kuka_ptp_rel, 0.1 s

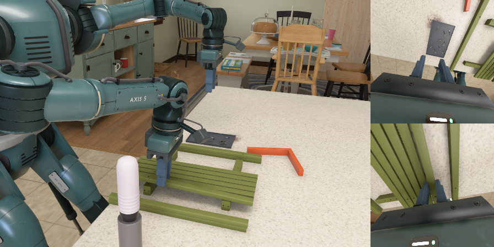R joints 81 26 -95 93 85 -83 65, 450 -81 50, -7 0 -100, 3 -100 -1, 17. L joints 113 58 -114 101 101 -83 41, 459 306 171, 0 0 -100, 2 -100 0, 34. Torso joints 333. Base. Camera 698 -715 452, -28 89 -36, 95 31 2

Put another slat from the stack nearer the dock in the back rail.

R: PTP_REL {A1 0.00, A2 -0.31, A3 0.04, A4 -0.21, A5 0.01, A6 -0.05, A7 0.09}
R: GRIP(0.0)
